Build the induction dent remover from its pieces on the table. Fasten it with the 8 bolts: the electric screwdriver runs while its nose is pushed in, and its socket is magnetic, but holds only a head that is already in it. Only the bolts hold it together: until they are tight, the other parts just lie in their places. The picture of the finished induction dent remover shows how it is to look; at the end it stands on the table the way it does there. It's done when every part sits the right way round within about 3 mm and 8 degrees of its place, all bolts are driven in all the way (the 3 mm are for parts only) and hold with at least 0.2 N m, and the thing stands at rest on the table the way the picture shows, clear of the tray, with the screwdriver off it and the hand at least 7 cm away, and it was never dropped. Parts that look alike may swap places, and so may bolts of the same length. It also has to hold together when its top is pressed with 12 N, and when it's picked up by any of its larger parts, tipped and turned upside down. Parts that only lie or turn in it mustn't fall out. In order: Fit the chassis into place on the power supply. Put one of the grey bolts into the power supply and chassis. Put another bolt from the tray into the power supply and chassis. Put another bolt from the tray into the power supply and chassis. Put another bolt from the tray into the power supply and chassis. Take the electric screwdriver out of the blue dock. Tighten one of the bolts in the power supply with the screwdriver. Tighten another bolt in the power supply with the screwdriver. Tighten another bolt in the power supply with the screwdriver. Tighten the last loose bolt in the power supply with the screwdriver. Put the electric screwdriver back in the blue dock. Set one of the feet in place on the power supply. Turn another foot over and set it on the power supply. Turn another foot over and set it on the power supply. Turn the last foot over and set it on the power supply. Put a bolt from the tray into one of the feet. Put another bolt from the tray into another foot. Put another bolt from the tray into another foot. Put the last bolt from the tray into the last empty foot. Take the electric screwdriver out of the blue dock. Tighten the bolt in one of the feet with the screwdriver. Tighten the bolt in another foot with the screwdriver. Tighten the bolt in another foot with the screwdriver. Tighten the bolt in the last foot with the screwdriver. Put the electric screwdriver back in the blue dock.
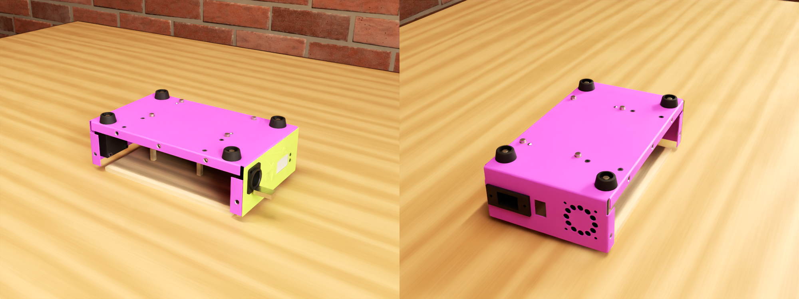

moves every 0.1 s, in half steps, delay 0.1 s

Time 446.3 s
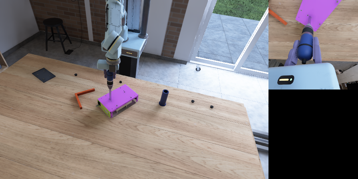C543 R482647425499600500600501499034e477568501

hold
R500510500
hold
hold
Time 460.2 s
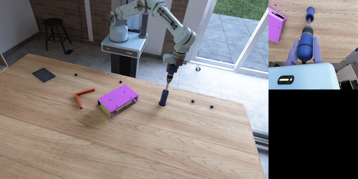C543 R565646439500600500600500499034e522578506

R499562501
R499550501
R499540501e497516489
R499530501
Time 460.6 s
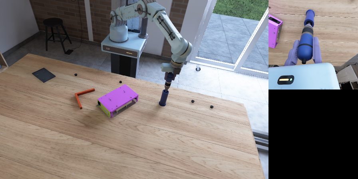C543 R565657439500600500600500499034e523581505

R499522499
R500512500
hold
hold
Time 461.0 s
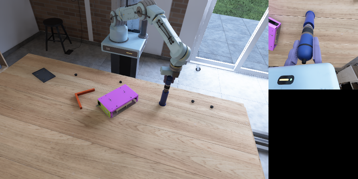C543 R565661439500600500600500499034e523584503

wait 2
R500500500
R500502500
R500504500
R500504500
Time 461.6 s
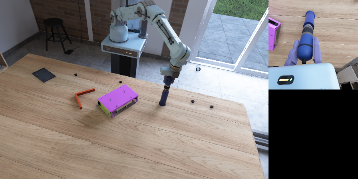C543 R565662439500600500600500499034e523584503

R500504500
R500504500
hold
hold
hold
